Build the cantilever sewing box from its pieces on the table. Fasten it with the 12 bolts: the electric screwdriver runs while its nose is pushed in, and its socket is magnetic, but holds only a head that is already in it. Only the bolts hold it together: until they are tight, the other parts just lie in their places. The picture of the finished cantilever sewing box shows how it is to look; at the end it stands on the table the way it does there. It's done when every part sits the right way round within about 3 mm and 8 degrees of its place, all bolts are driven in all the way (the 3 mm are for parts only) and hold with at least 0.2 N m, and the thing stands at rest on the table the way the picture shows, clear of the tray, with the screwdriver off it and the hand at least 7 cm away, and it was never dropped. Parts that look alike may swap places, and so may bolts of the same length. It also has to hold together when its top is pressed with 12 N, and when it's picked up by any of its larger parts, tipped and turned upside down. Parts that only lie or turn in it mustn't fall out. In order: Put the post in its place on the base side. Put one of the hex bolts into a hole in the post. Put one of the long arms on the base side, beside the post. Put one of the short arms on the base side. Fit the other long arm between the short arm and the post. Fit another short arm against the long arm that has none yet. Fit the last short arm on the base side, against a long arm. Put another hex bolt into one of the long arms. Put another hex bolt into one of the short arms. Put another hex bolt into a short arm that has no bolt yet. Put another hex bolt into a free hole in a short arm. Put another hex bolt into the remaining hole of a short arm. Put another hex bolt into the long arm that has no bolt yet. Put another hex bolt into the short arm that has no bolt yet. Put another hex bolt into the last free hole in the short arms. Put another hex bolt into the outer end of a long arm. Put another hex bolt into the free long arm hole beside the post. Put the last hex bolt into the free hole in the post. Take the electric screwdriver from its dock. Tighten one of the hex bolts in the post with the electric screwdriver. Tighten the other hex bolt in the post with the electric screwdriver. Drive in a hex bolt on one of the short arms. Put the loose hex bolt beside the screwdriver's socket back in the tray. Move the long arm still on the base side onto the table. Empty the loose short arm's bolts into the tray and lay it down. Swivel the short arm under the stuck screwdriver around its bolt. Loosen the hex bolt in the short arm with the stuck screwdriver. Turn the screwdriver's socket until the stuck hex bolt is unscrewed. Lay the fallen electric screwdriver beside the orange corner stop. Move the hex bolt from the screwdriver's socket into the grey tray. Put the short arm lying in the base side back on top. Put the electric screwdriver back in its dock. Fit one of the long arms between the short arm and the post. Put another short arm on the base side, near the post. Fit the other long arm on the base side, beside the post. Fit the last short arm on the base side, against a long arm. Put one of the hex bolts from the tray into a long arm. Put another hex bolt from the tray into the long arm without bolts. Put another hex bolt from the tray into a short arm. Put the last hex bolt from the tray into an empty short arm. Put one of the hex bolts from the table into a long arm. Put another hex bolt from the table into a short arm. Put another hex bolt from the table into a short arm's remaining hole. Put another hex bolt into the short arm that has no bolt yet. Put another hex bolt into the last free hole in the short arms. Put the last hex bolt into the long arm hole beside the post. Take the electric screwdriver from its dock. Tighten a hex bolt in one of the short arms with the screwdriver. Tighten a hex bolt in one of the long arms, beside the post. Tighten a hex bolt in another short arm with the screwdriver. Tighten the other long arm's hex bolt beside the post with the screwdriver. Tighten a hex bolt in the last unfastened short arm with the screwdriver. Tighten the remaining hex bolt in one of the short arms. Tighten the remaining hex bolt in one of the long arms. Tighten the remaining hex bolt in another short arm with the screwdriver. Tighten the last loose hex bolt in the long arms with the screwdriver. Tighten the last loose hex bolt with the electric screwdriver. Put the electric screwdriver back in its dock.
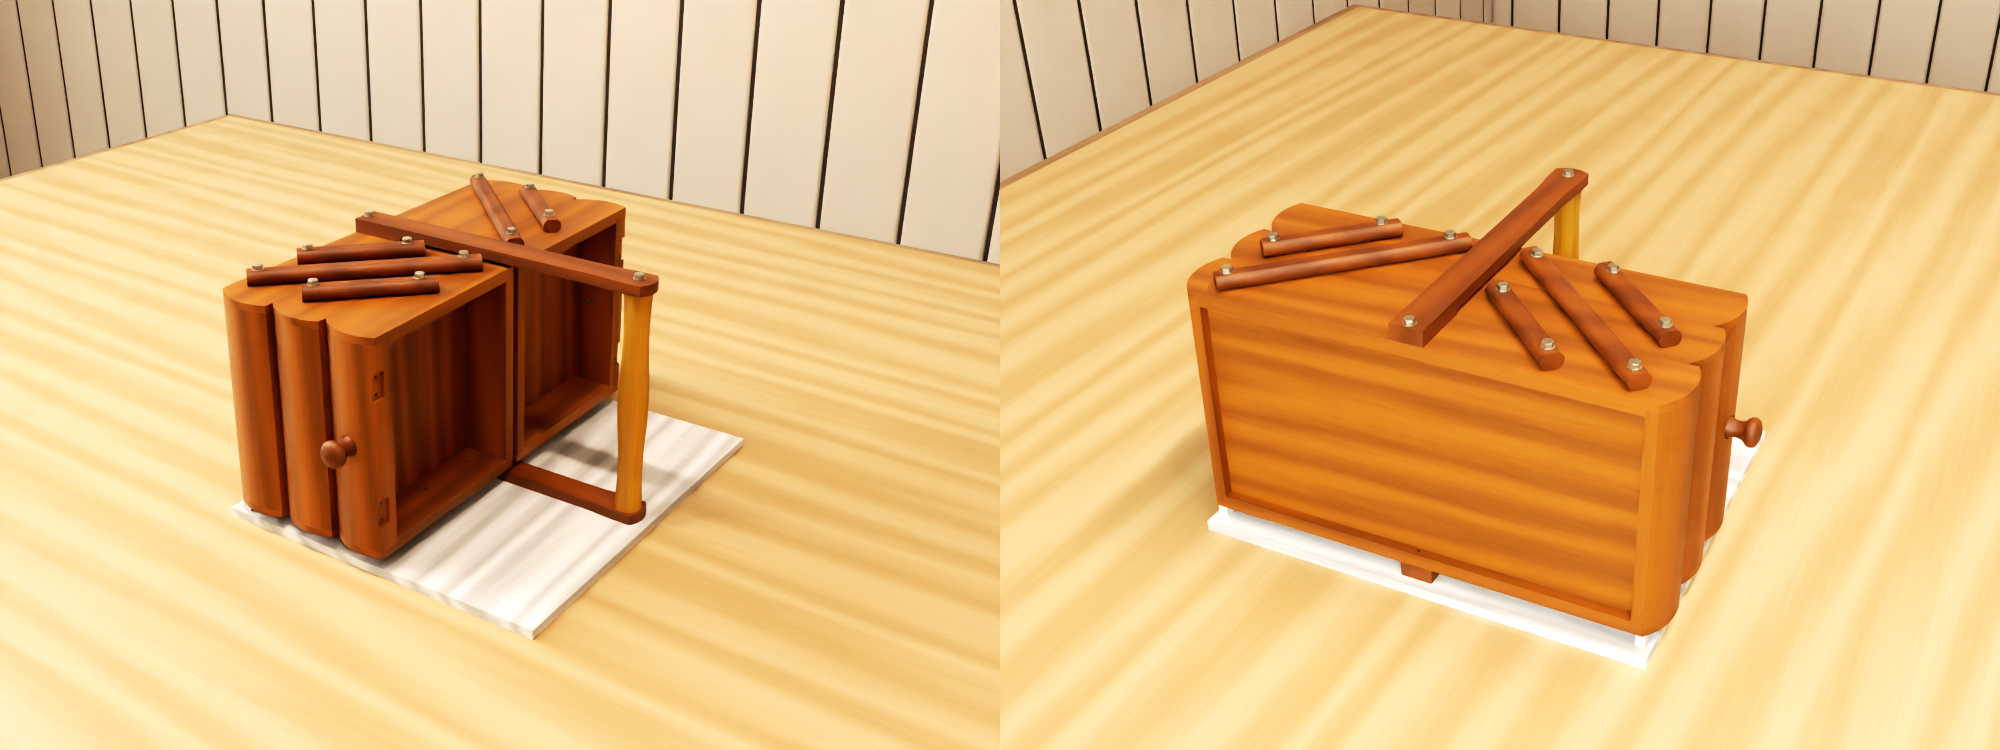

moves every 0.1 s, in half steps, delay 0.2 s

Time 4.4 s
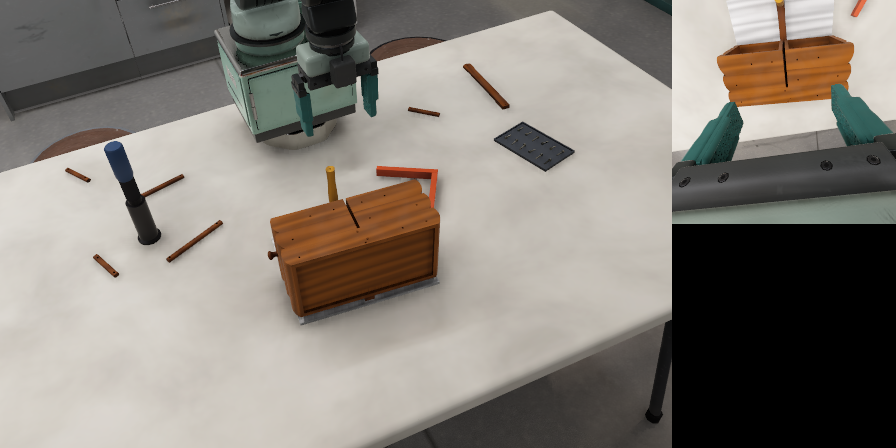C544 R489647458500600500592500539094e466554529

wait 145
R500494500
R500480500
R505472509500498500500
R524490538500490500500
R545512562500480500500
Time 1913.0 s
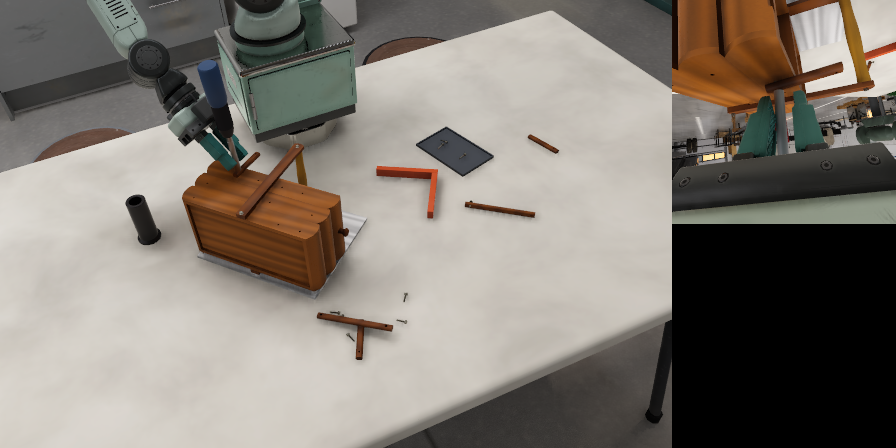C544 R440685484561568460555500584022e372588557

hold
hold
hold
hold
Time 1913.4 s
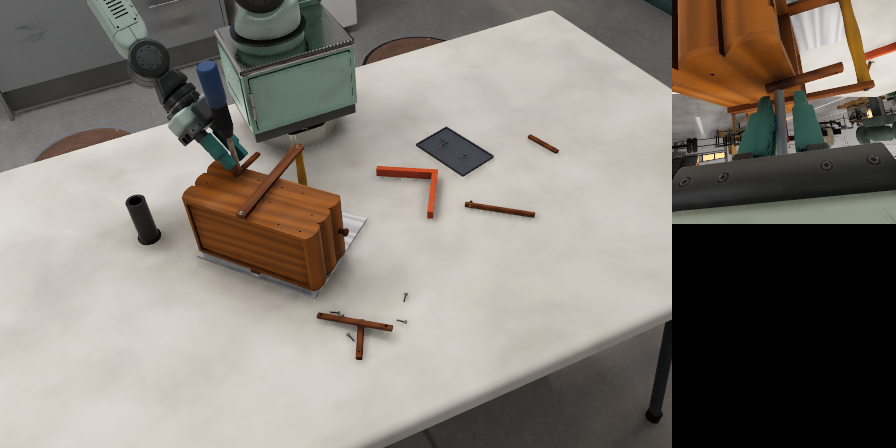C544 R440685484561568460555500584022e372588557

hold
hold
hold
hold
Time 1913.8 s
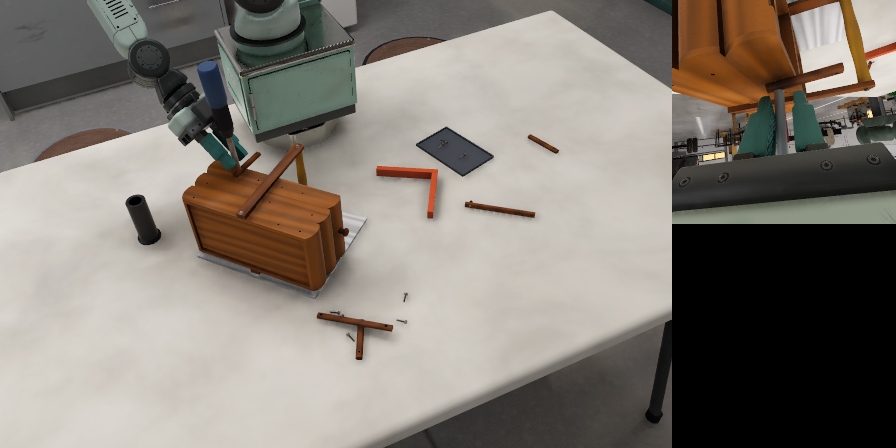C544 R440685484561568459555500584022e372588557

hold
hold
hold
R497500497
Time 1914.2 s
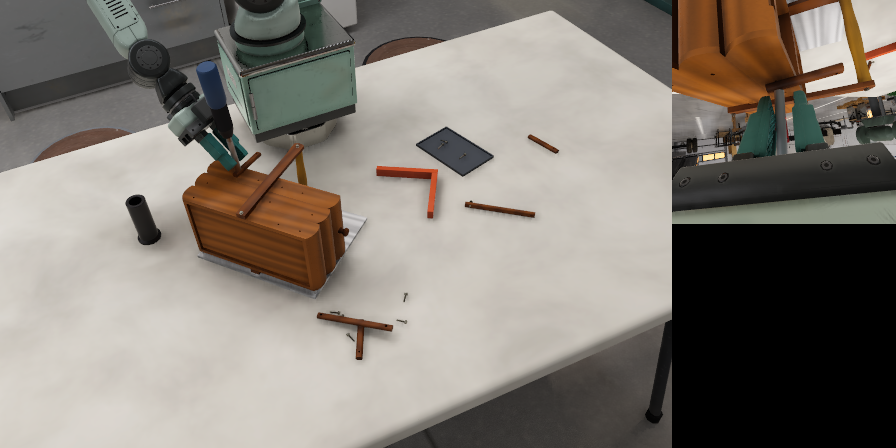C544 R440685484561568460555500584022e372588557

R495500494
R496500493
hold
R499500499
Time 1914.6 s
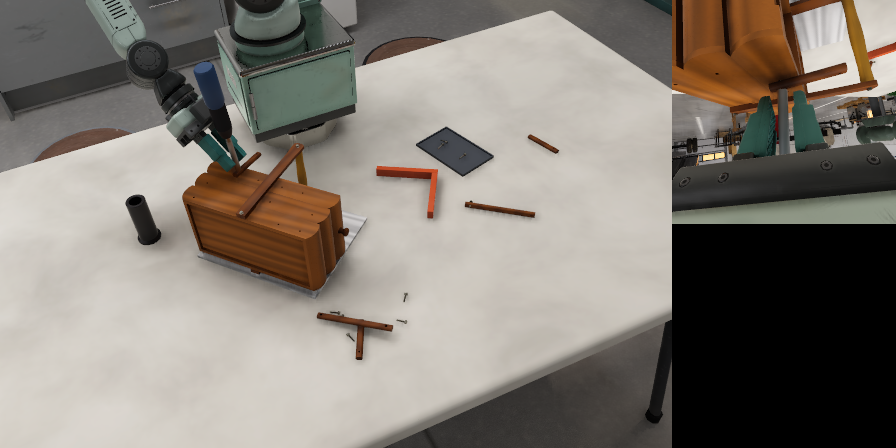C544 R439685483561568460555500584022e372588556

hold
hold
hold
hold
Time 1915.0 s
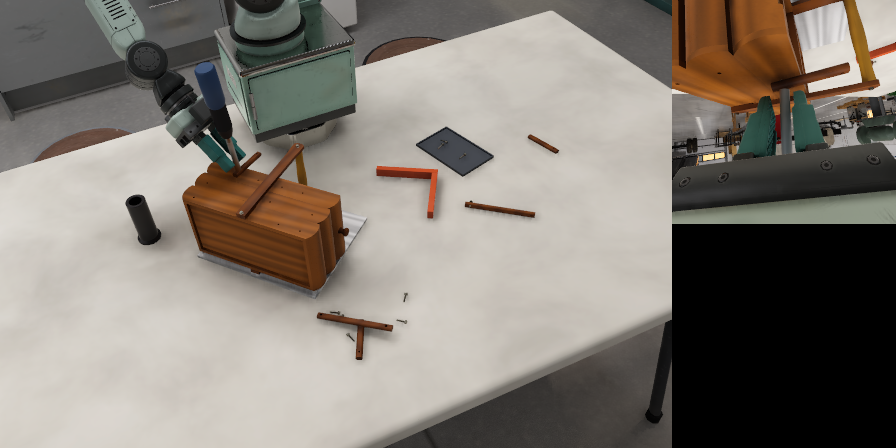C544 R439685483561568460555500584022e372588556

R500500500500500500478
hold
hold
hold
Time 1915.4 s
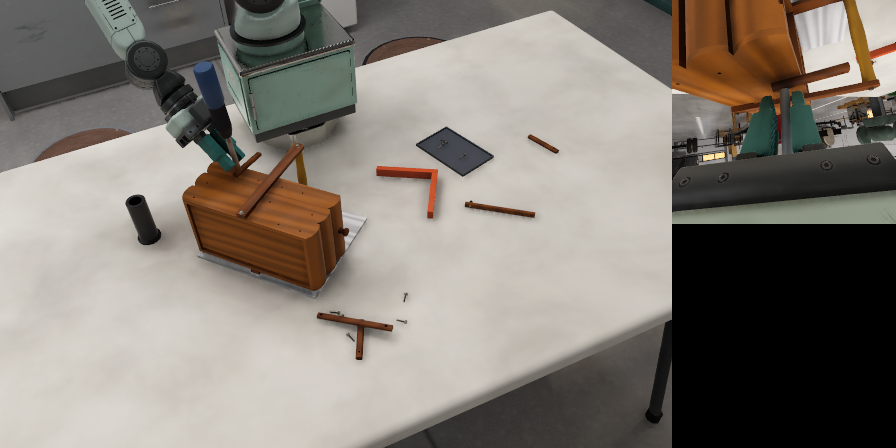C544 R439685483562568460555500584012e372588556

R499500499499496501500
R499500499499482501500
R499500499499470501500
R501500499497464503500
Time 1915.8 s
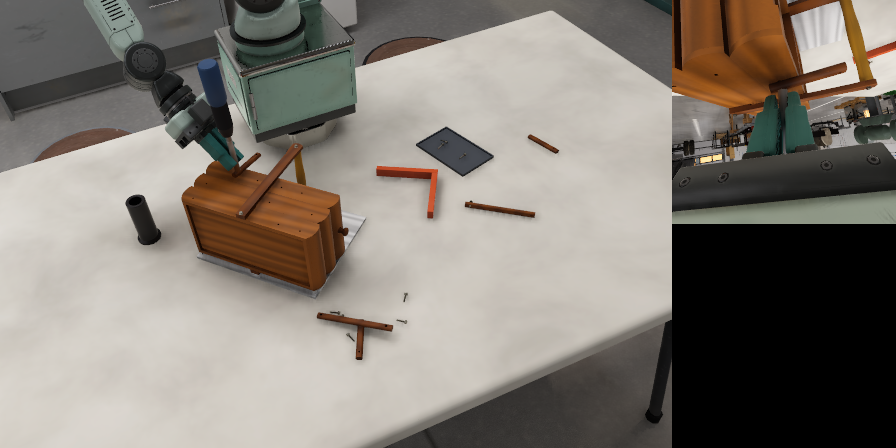C544 R439685483564568465550498587011e373588554

R501500499496464501500
R503500500496464501500
R503500500496462501500
R504498499496462501500
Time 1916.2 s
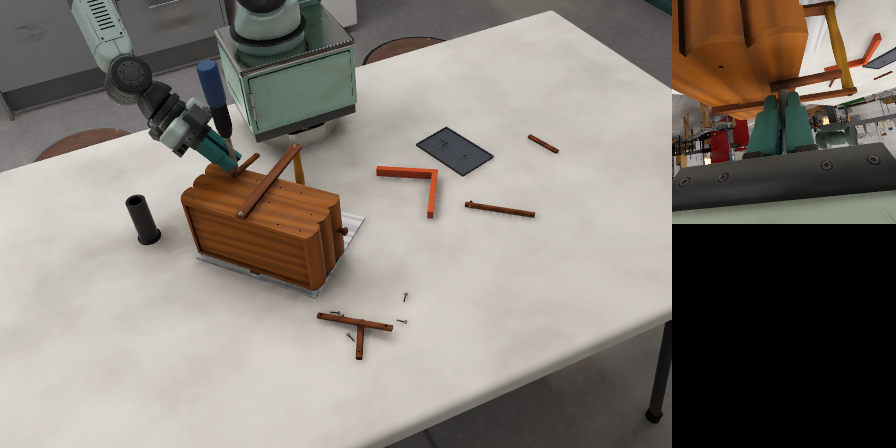C544 R439685483572568484524498597010e374588547

R504500499496462501500
R504500499496462501500
R503500500497462500500
R503500500496462498500
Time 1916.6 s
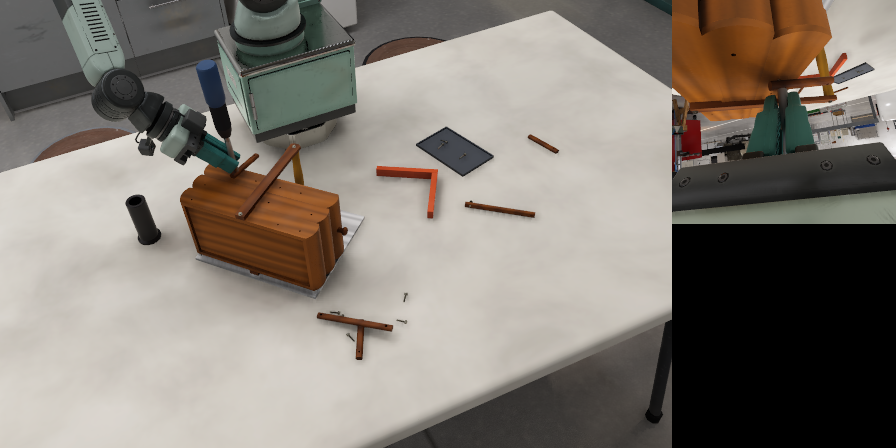C544 R439685483573568504496498600010e376591538

R504500499496462498500
R504500499496464498500
R504500499496464498500
R504500499496462498500
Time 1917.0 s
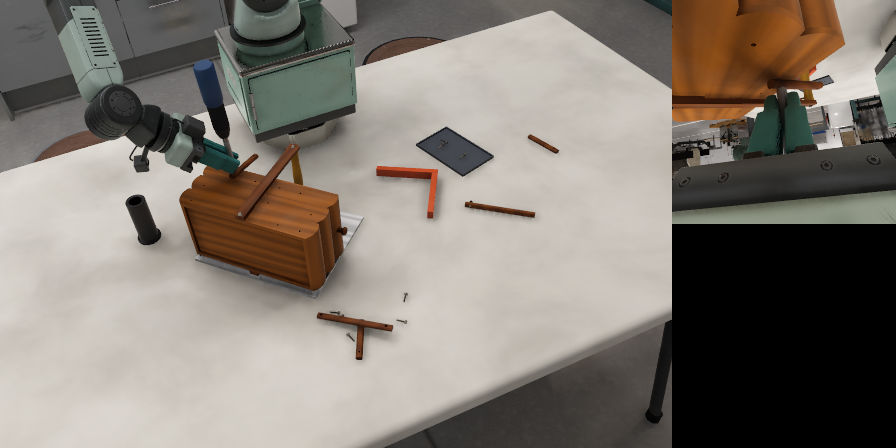C544 R439685483569568525468498595010e379594529

R503500497496464498500
R504500499496462498500
R504500499496462498500
R504502499496464496500
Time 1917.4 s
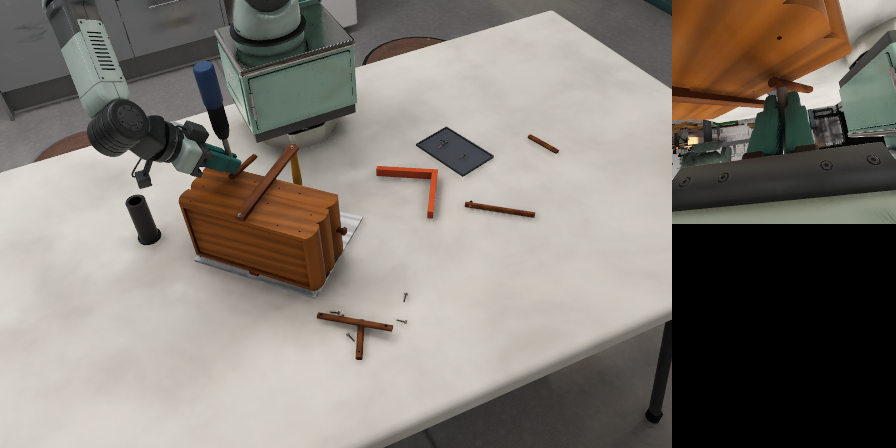C544 R438685483559568543442498582010e383597520

R507502499496464496500
R507500499496462498500
R508500500497462497500
R507500499497464497500
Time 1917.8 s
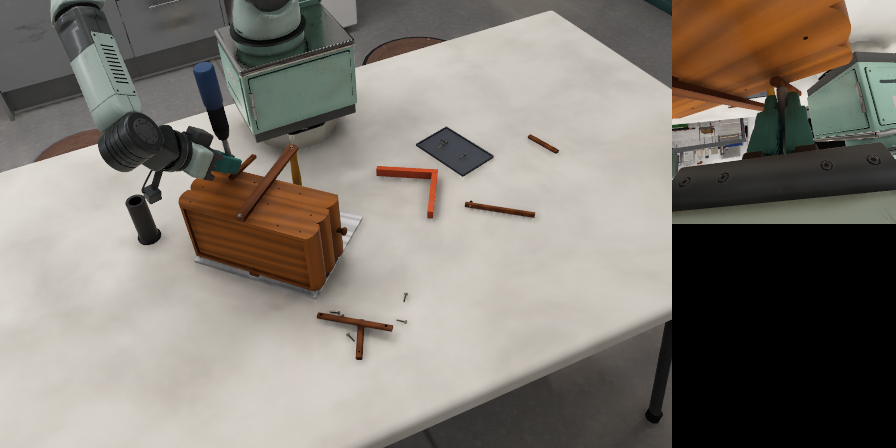C544 R438685483545568558422498562010e388600512

R507500499497464497500
R506500500497464497500
R506500500497464497500
R506500500497464497500
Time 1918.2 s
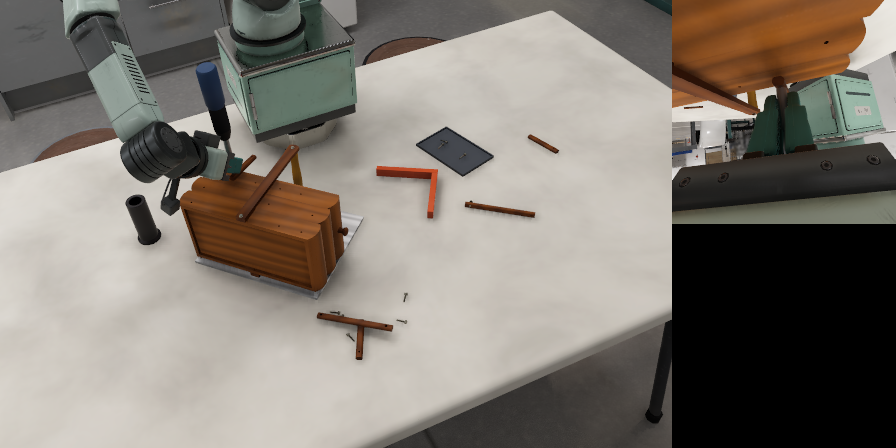C544 R438685483527568569407498538010e394602505

R506500500499466499500
R506500500499480499500
R506500500500492497515
R506500500499500496512
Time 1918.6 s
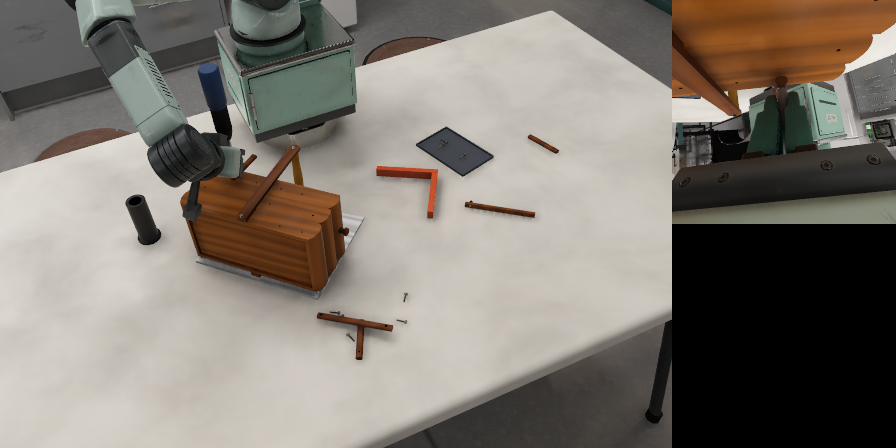C544 R438685483511568573401499516010e399602501

hold
hold
R500500500500504500500
R500500500500518500500
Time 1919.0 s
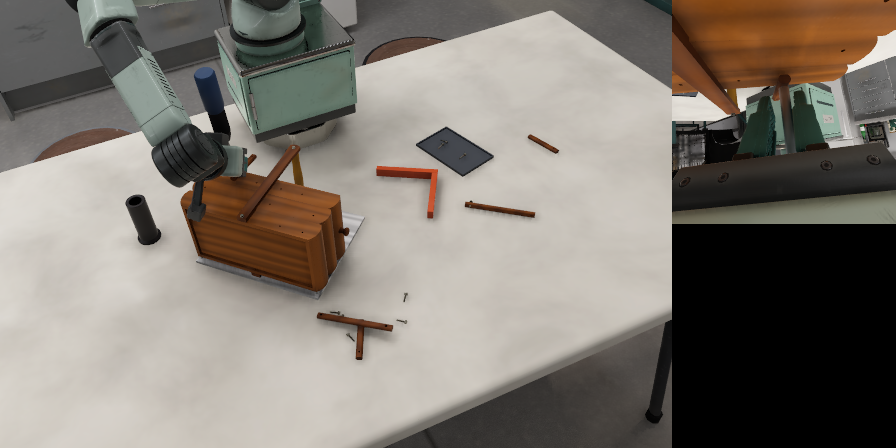C544 R439685483512568572401500516022e398602501

R500500500500532500500
R500500500500538500500
R500500500500538500500
R500500500500536500500
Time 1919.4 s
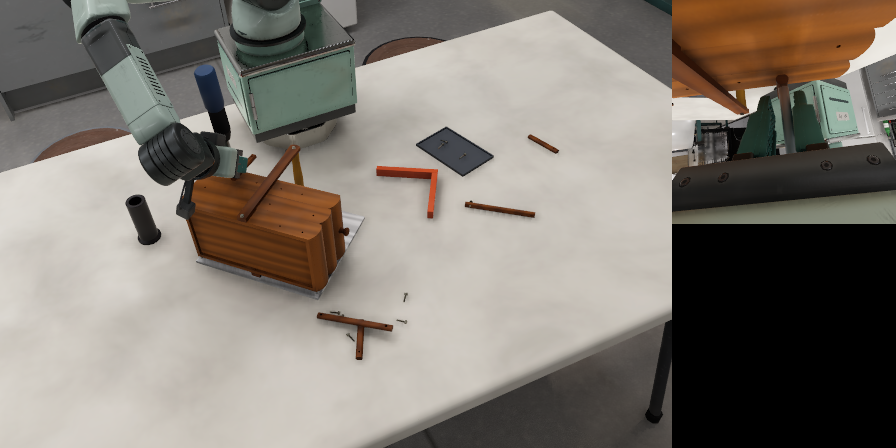C544 R439685483526568569406500535022e394602505

R500500500500536500500
R500500500500538500500
R499500499499538499500
R500500500499536499500
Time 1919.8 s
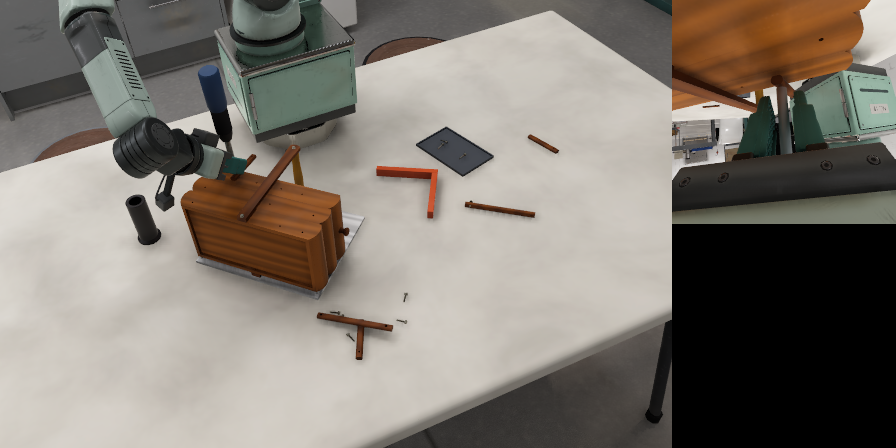C544 R439685483542568561418500557022e390600510

R500500500500536500500
R500500500500538500500
R500500500500538500500
R500500500500538500500
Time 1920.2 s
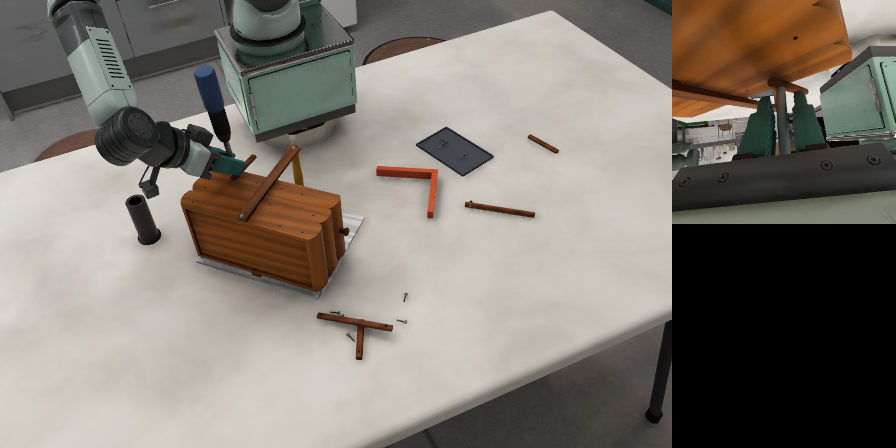C544 R439685483559568544440500580022e383597519

R499500499500538500500
R500500500500538500500
R500500500500536500500
R500498500500536500500
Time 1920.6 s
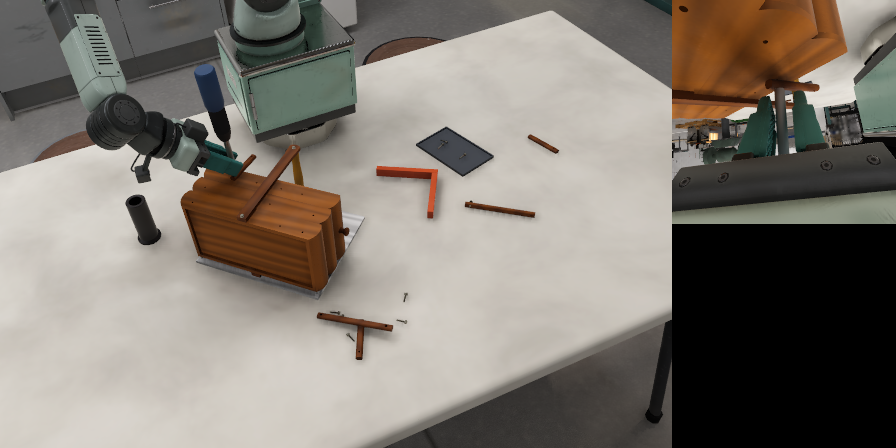C544 R439685483569568526465500594022e379594528

R500500500500536500500
R500500500500538500500
R500500500500538500500
R500498500500536500500
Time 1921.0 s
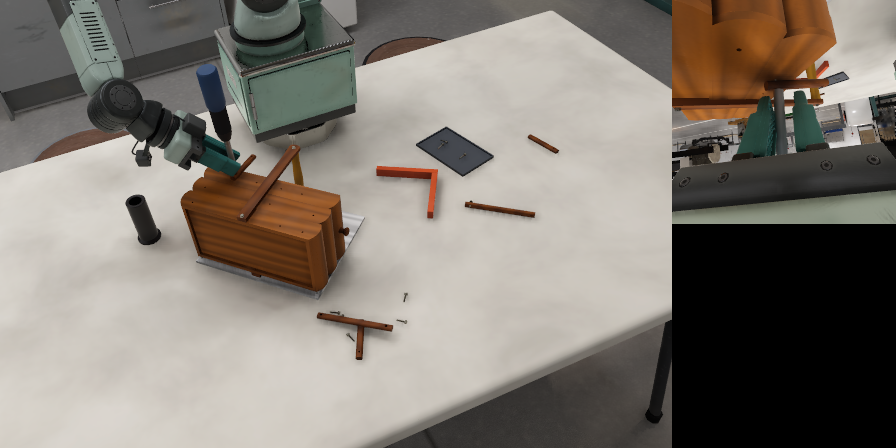C544 R439685483573568506492500600023e377591537

R500500500500536500500
R500500500500538500500
R499500501500538500500
R499500501500538500500
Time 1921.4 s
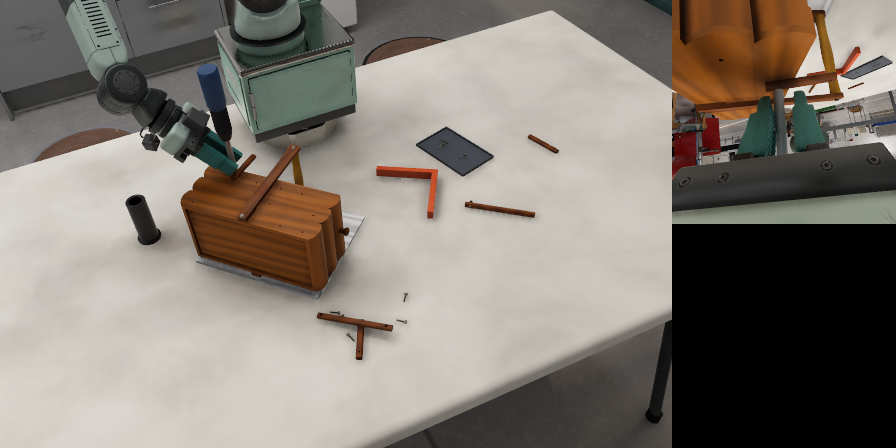C544 R439685482572568485521499598022e375588545

R500500500500536500500
R501498501500536500500
R500500500500532500500
R500500500500518500500
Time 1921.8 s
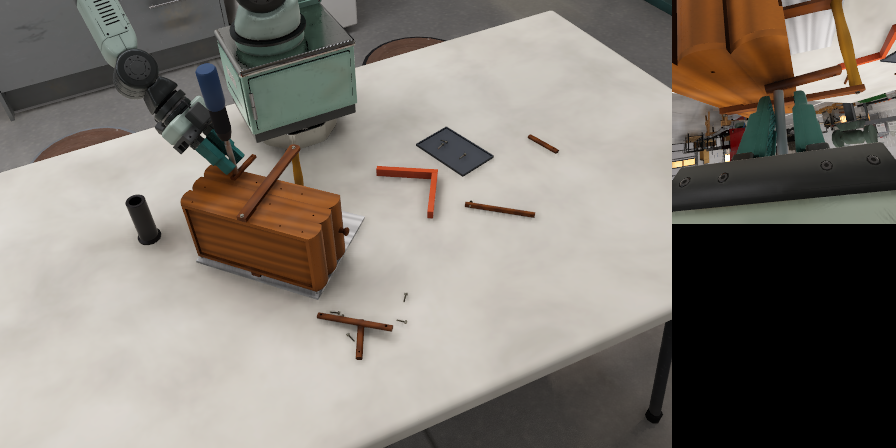C544 R439685482564568465548499588023e374587553

hold
hold
hold
hold
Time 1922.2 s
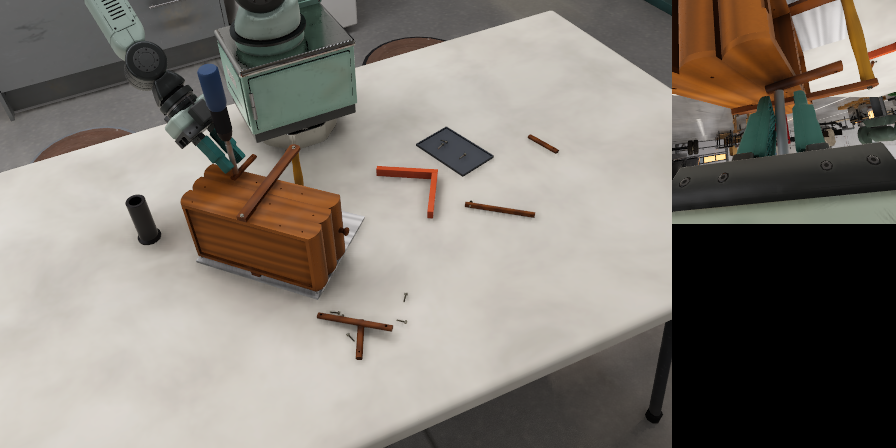C544 R439685482561568460555499583023e373587555

hold
hold
hold
hold
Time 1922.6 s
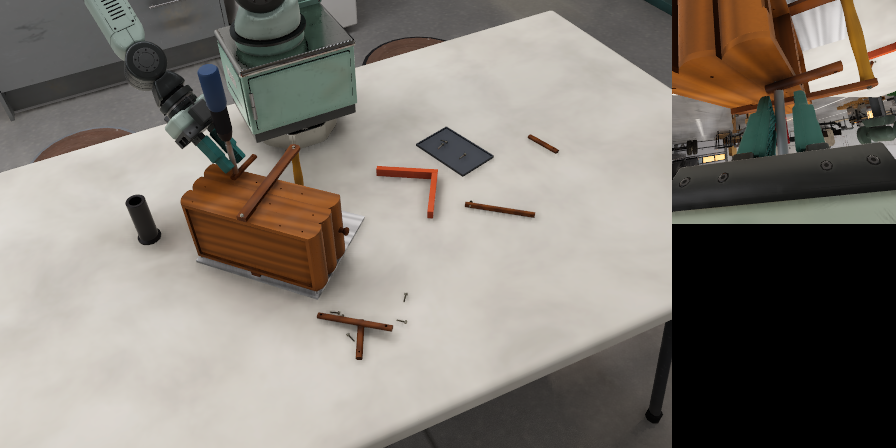C544 R439685482561568460555499584022e373587555

hold
hold
hold
hold
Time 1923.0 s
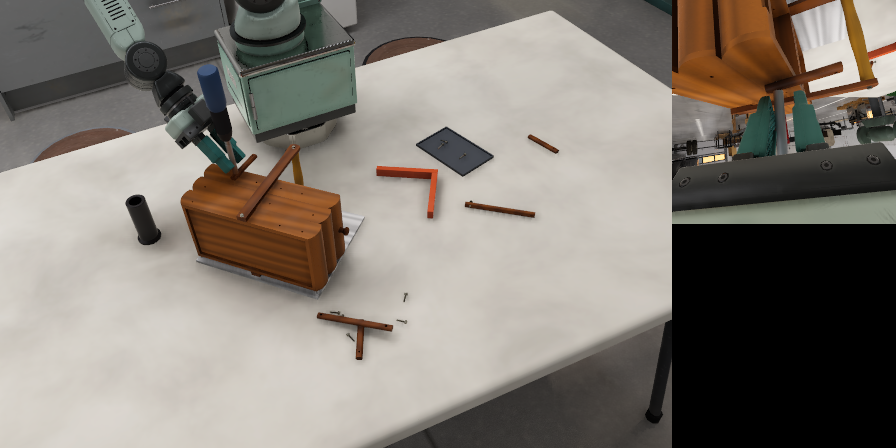C544 R439685482561568460555499584022e373587555

hold
hold
hold
hold
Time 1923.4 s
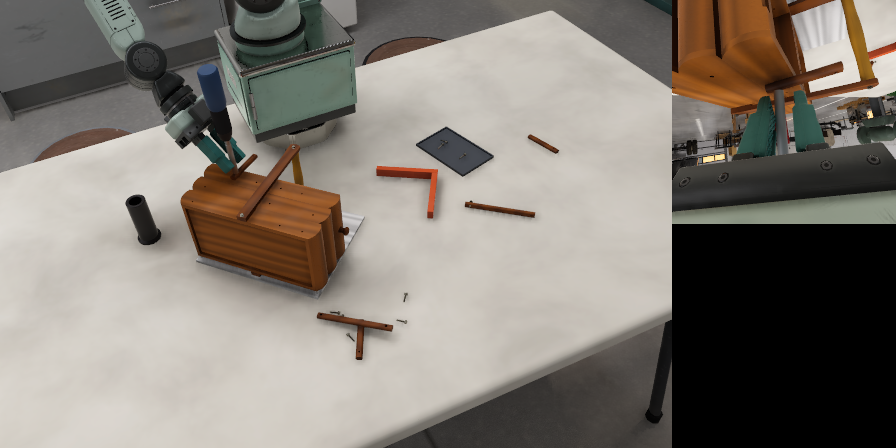C544 R439685482561568460555499584022e373587555

hold
hold
hold
hold
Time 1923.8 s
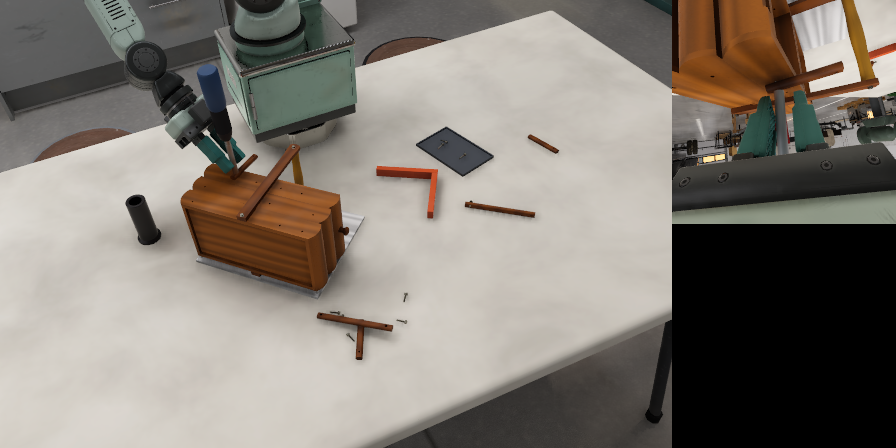C544 R439685482561568460555499584023e373587555

hold
hold
hold
hold
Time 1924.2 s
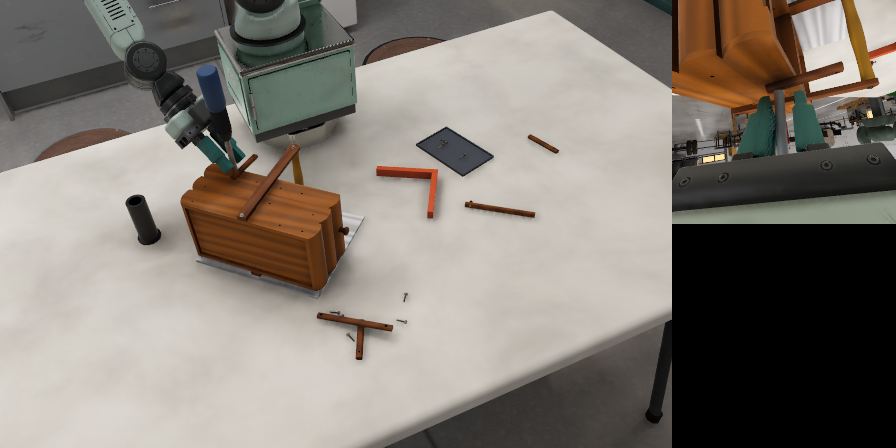C544 R439685482561568461555499584022e373587555

hold
hold
R499500499
R496500496
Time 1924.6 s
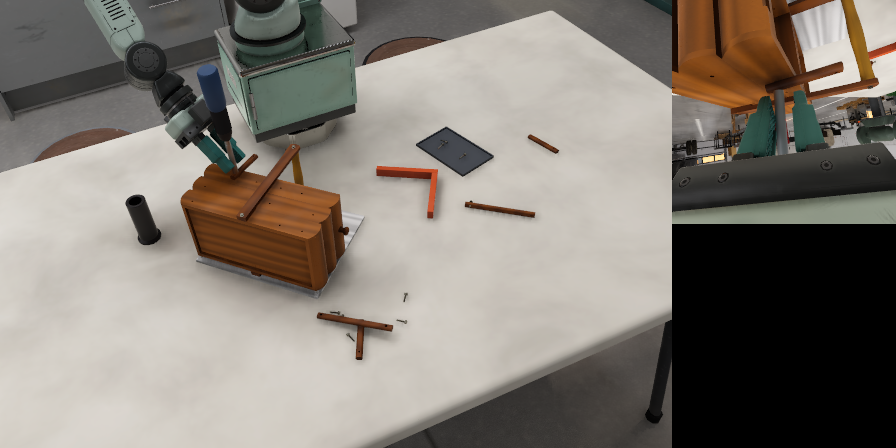C544 R439685482561568460555499584022e373587555

R495500494
R496500496499500501500
hold
hold
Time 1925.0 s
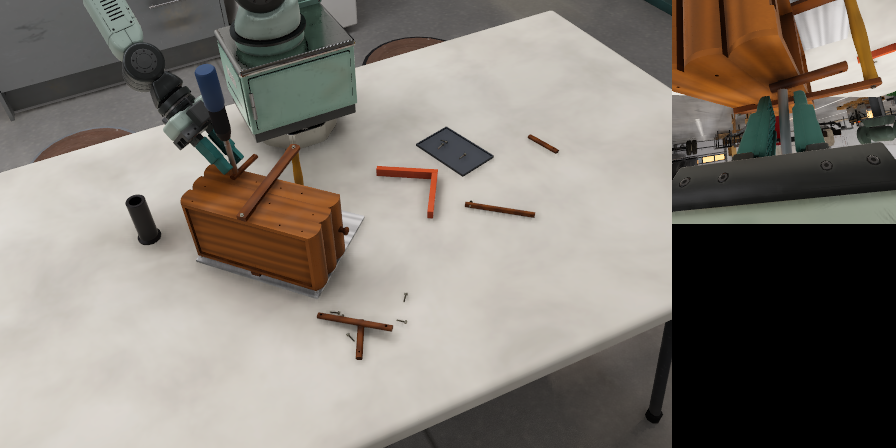C544 R438685481561568460555500584022e373588555

hold
hold
hold
hold
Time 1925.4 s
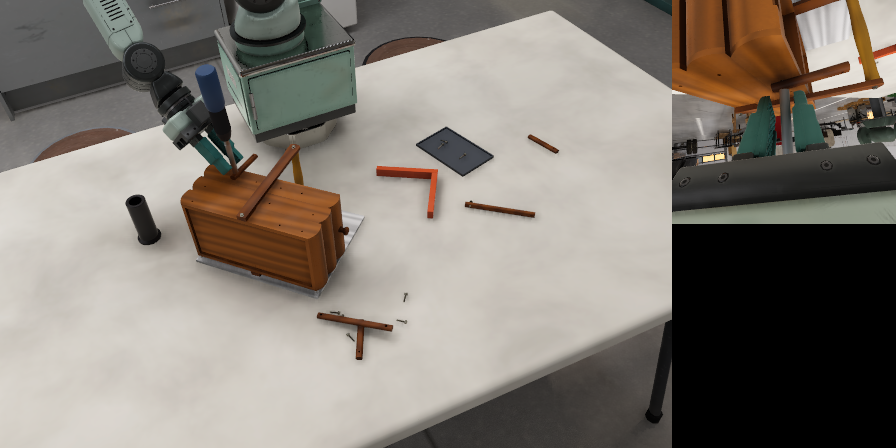C544 R438685481561568460555500584022e373588555

R500500500500500500478
hold
hold
hold
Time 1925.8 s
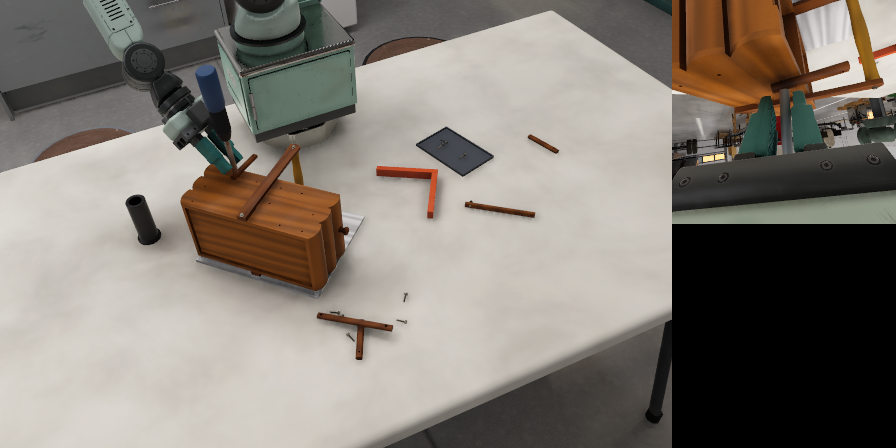C544 R438685481561568460555500584012e373587555

R500500497497496500500
R501500499497482500500
R501500499497468500500
R503500500497462500500
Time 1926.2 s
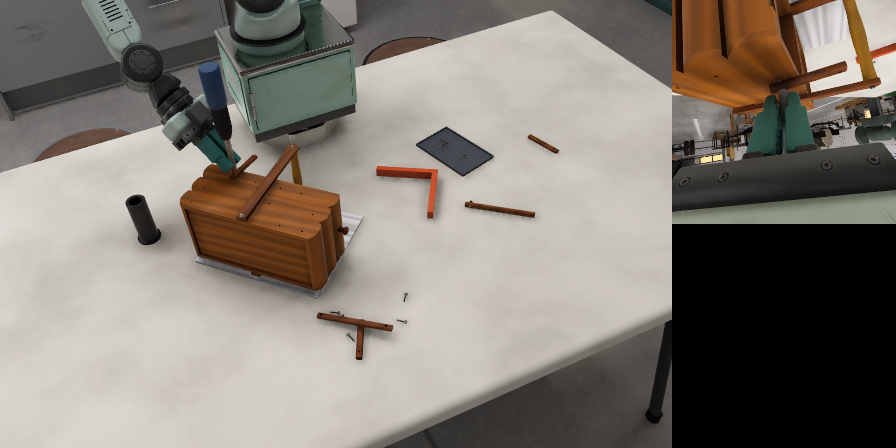C544 R438685481564568464550499587010e373588554

R503500500499460501500
R504500499497462503500
R506500500496462501500
R504500499497462500500
